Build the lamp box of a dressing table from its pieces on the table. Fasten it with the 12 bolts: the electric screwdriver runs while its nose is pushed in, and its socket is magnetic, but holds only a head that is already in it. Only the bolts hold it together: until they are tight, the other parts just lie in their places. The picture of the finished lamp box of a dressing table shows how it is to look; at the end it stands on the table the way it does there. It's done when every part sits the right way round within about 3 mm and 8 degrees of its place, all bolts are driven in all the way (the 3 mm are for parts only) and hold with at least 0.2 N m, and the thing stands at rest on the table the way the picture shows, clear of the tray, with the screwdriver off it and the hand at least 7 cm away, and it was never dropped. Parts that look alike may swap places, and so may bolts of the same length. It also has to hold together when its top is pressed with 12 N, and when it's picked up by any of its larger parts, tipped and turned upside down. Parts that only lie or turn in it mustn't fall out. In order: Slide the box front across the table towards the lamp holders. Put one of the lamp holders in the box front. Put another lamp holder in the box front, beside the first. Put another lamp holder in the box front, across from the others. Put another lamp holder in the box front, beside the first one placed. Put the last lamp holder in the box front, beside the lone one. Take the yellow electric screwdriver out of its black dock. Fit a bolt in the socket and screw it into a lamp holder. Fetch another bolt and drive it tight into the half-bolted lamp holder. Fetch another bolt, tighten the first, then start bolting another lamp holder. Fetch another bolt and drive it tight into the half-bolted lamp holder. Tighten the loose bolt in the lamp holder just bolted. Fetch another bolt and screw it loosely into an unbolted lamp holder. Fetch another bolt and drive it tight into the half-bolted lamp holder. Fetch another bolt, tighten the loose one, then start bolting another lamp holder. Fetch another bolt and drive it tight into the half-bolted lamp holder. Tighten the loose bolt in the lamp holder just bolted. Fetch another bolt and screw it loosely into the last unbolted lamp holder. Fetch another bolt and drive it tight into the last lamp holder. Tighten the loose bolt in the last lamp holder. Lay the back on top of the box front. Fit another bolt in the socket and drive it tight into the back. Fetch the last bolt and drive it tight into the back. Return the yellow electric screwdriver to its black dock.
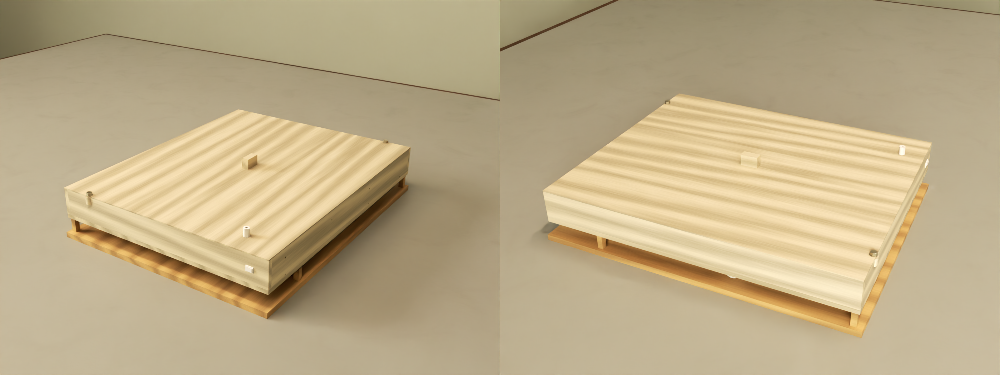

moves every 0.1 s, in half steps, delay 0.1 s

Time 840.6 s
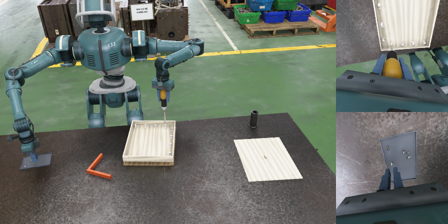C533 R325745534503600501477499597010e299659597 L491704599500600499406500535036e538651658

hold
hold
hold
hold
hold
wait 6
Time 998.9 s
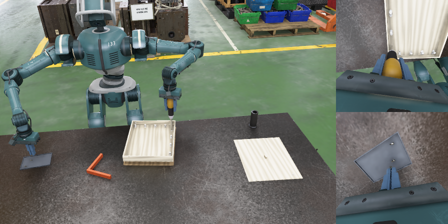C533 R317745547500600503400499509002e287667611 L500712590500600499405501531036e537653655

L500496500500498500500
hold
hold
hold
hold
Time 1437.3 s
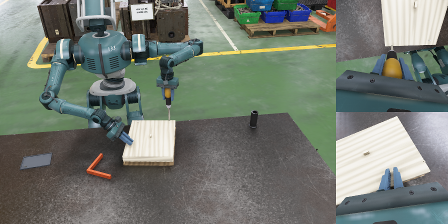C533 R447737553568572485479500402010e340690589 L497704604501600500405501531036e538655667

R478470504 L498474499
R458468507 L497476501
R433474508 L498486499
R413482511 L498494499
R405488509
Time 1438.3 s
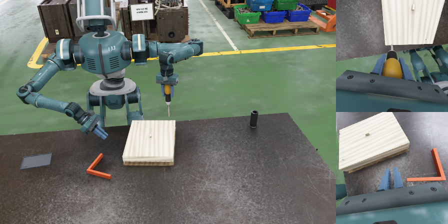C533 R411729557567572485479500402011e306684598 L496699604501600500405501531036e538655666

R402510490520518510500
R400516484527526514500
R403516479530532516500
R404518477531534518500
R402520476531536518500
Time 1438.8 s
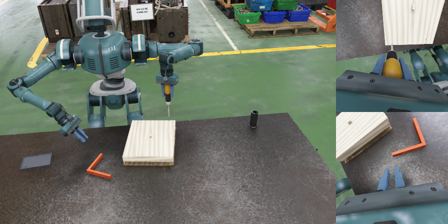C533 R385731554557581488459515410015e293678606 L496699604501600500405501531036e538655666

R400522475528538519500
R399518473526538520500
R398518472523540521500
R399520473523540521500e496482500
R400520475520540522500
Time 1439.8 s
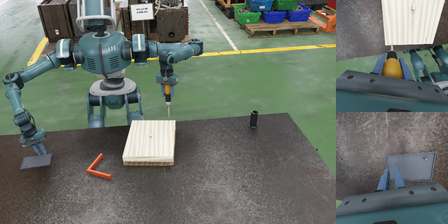C533 R331741540517599498405516473015e289671608 L496699604501600500405501531036e538655666

R418516476507536522500
R439512482503526515500
R462508491502516510500
R484504496502508505500
hold
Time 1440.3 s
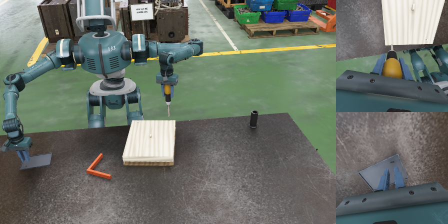C533 R312745535501600502400501502015e292671605 L496699604501600500405501531036e538655666

hold
hold
hold
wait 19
R500508496
R500518491
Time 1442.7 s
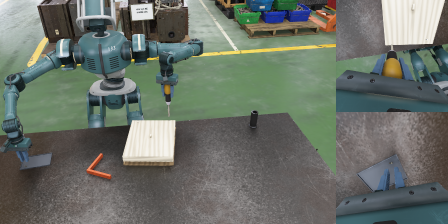C533 R312745534500600502400500504015e292671604 L496699604501600500405501531036e538655666

R500526487
R501528485
R500524491
R501516498
R500508500
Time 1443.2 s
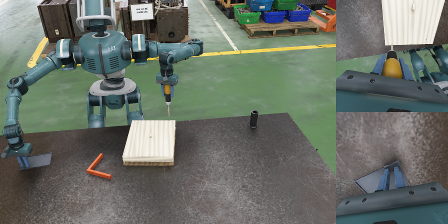C533 R312752532500600503400500504015e296674602 L496699604501600500405501531036e538655666

hold
hold
R500502500500500500493
hold
hold
hold
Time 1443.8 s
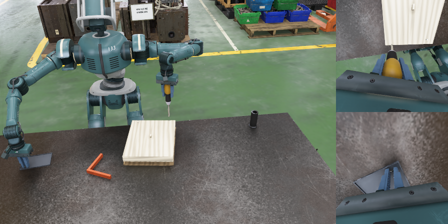C533 R312752532500600502400500504011e297675602 L496699604501600500405501531036e538655666

hold
R500502500500500500490
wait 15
R500498500
R499490502
R501482507
R503486520
R504496527
R503510520
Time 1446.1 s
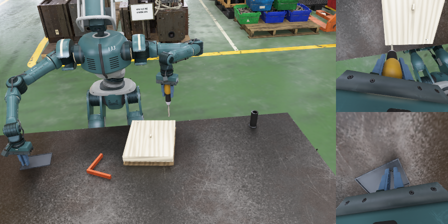C533 R313750533500600502400500504011e294673603 L496699604501600500405501531036e538655666

R503514508
R502510501
hold
hold
R500500500500500500514
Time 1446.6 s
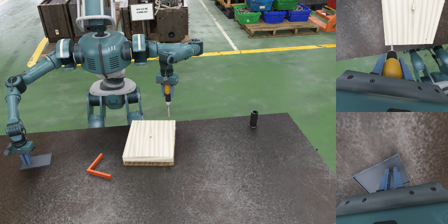C533 R313752536500600502400500504011e293674605 L496699604501600500405501531036e538655666

R500500500500500500505
hold
hold
R500498500500502500500
R500490500500508500500
R500482500498522499500
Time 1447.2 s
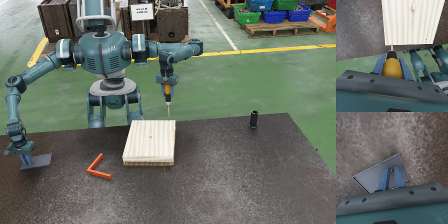C533 R313752536500600503400500505016e293674605 L496699604501600500405501531036e538655666

R502480501498550499500
R504484502500574500500e497488501
R504490500502584501500
R505492498500588500500
R505492498500592500500
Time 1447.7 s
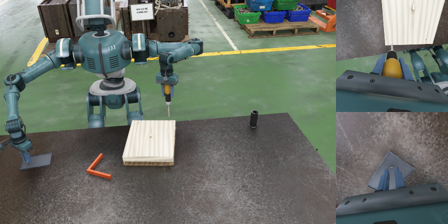C533 R314747536501600502419500559016e292671605 L496699604501600500405501531036e538654666

R504490500500592500500
R504490500500590500500
R503492499500584500500
R503494499500570500500
R503496499500548500500
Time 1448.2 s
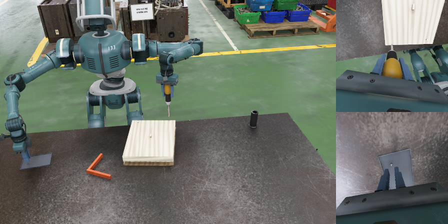C533 R315745536502600500488500599016e292672605 L496699604501600500405501531036e538654666

R501498498500524500500
hold
R500500500
hold
hold
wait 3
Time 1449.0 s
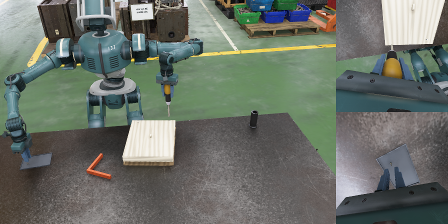C533 R315744535502600500504500600016e292672605 L496699604501600500405501531036e538654666

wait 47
R500502500500500500494
R503514499500498500500
R503526499
R501532498
R501530498500498500500
R500522500
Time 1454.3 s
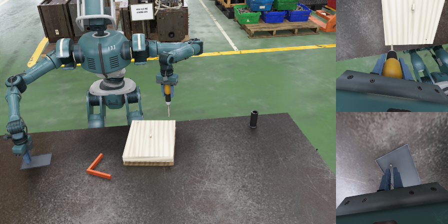C533 R315749535502600500503500600009e294674604 L496699604501600500405501531036e538654666

R499512502
R500504500
hold
hold
R500500500500500500491
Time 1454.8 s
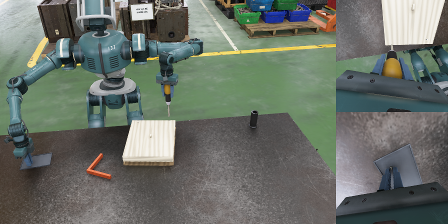C533 R315752535502600500502500600009e294675604 L496699604501600500405501531036e538654666

hold
hold
hold
hold
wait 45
R500490500 L491498495
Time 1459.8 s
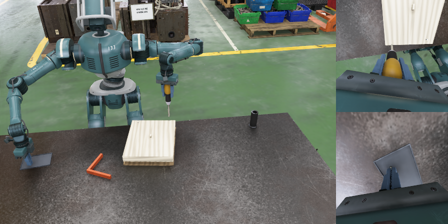C533 R315752535502600500502500600002e294675604 L496699604501600500405501531036e538654666

R500478500499498497500 L480498490
R512468502497484492500 L462496478
R528466508496468487500 L442496468
R549474514490448479500 L429496463
R567488519485430472500e478496520 L425494463499502502500
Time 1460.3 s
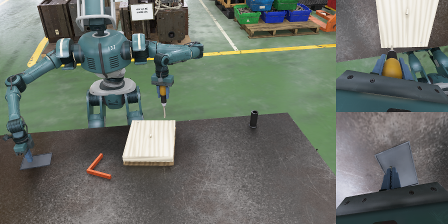C533 R318746536507600498490502599002e292673606 L488698599501600500405501531036e537657655

R578494520480422469500 L422494464
R579492521474422468500 L420498463
R578492523468424470500 L423498462e457506410
R577492522463424472500 L424496465
R578490520457426473500e492514520 L421496466498502499500
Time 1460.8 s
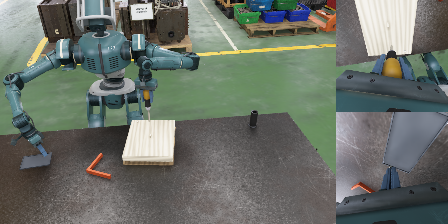C533 R338743542537593493433531568002e287675612 L468698589500600500405500531036e528662629

R582490520453428473500 L420498463e444484426
R581492522448432475500 L423502462
R581492522445436476500 L426502460499502502500
R578490523440440478500 L426498460
R577492524435442478500 L425496461
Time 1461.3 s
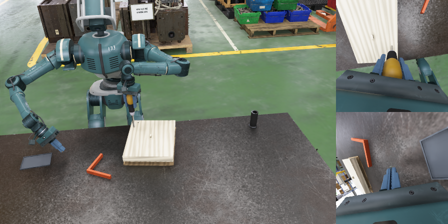C533 R360741548564576488423563494002e286680616 L447698578501600499406501533036e513660610

R575494525432446478500 L425498463
R574494523429450481500 L424500465
R574492523424454481500 L424498465500502500500
R572488522422460480500 L423496462
R570490521423466483500 L419496460
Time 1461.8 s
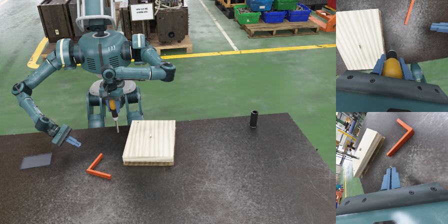C533 R381739554584552483455547424002e289693621 L426698568501600500406501534036e493660596

R570492521427472485500 L418496462
R567498514445482489500 L429500468499502502500
R562506503467490494500 L442506472
R549508496484494496500 L464510482
R533506497494498499500 L487508491
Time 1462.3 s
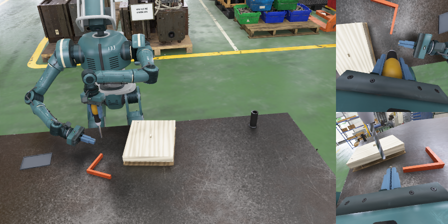C533 R399738559593529480478502402002e300709626 L406699558501600500406500534036e473658590

R517504498 L499504497
R505500498 L501502498
R500500500
L500498500
hold
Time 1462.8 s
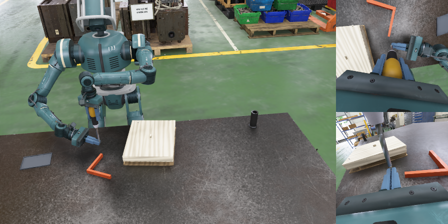C533 R403739558594528480479499402002e304711625 L404700557500600500406500534036e471659590

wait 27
L500500500
L503504499
L503508499
L501510498
L500508500
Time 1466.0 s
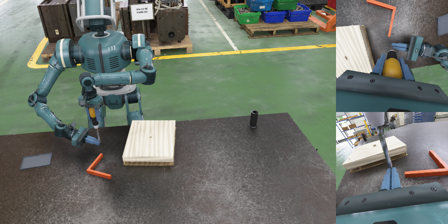C533 R403739558594529480479499402002e304711625 L405701557500600500406500534036e471659590

L500508500
L500508500
hold
L500506500
hold
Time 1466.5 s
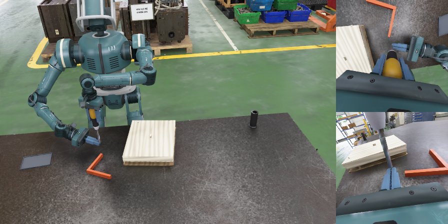C533 R403740558593529480479500402002e304711625 L405703557500600500406500534036e471660590

L500506500
hold
L500508500
hold
hold
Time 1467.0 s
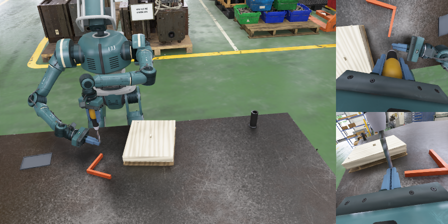C533 R403740558593529480479499402002e304711625 L405703557500600500406500534036e471660590

hold
hold
hold
hold
hold
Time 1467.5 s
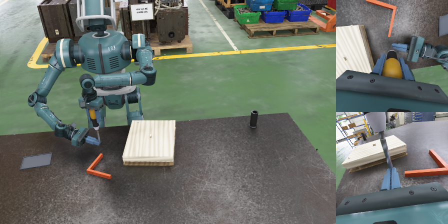C533 R403739558593529480479499402001e304711624 L405703557500600500406500534036e471660590

Le504486500
hold
hold
hold
hold
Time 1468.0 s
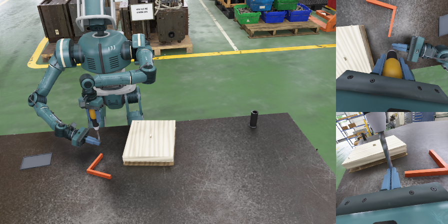C533 R403739558593529480479499402001e304711625 L405703557500600500406501535036e471658590

L502502501
L502500501
L502498501
L502498501
hold
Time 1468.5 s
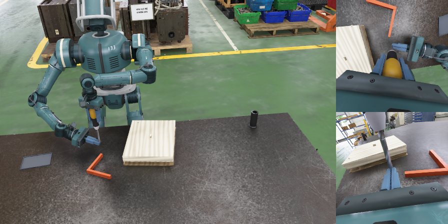C533 R403739558594529480479499402001e304711625 L405703557500600500406500535036e472658590

L500500500
hold
hold
hold
hold
hold
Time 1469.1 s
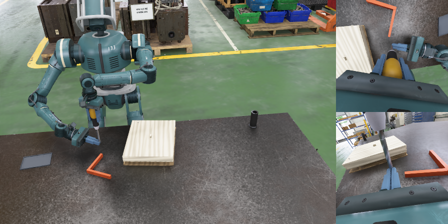C533 R403739558594529480479499402001e304711625 L405702557500600500406500535036e472657590

hold
hold
hold
hold
hold
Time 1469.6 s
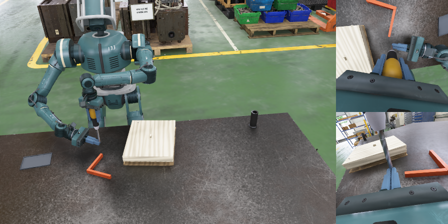C533 R403739558594529480479499402001e304711625 L405703557500600500406500535036e472658590

hold
hold
hold
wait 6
L500496500
hold
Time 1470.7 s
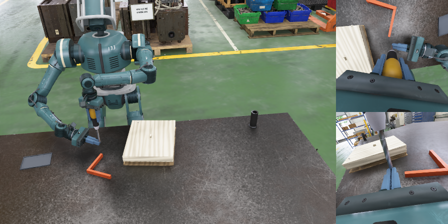C533 R403739558594529480479499402002e304711625 L405703557500600500406500534036e472658590

L498496499
hold
hold
hold
hold
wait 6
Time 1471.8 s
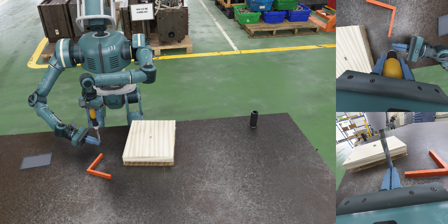C533 R403739558594529480479499402002e304711625 L405702557500600500406500534036e471657590

hold
hold
hold
hold
hold
hold
hold
hold
L501498503
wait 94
L500496500
hold
L500496500
hold
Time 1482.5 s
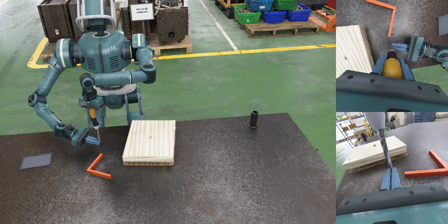C533 R403739558594529480479499402002e304711625 L405702557500600500406500535036e472657590

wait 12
L500496500
hold
L498494499
hold
hold
hold
